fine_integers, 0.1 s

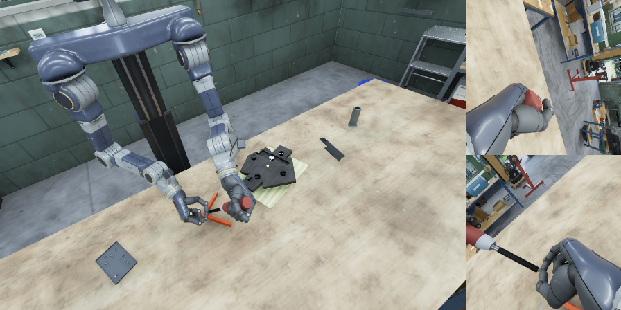R 489 -1 158, 42 79 -45, 73 -59 -34, 0, tips 18 39 106, 20 51 107, 7 45 63, -10 43 56, -22 42 51. L 657 24 309, 68 -73 -8, -54 -57 62, 0, tips 36 -63 102, 19 -34 73, 5 -33 72, -9 -30 66, -21 -29 65. Base. Camera 941 -76 829, -67 30 -68, 50 86 -12
48871,-51,15768,-20754,-7402,-10045,0,1784,3900,10552,1959,5143,10744,653,4500,6261,-968,4252,5601,-2175,4188,5097,65703,2410,30862,17998,-1299,12227,0,3613,-6332,10228,1943,-3431,7290,545,-3334,7183,-867,-2963,6633,-2113,-2878,6490,0,0,0

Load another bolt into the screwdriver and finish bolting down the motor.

48857,-50,15773,-20755,-7403,-10045,38,1819,4387,10264,1960,4843,10644,658,4424,6325,-984,4235,5595,-2121,4111,5140,65682,2412,30910,18061,-1279,12170,51,3350,-6644,10148,2146,-4326,5587,577,-4437,5505,-1086,-4343,5380,-2167,-3892,4698,-15,-1,-1
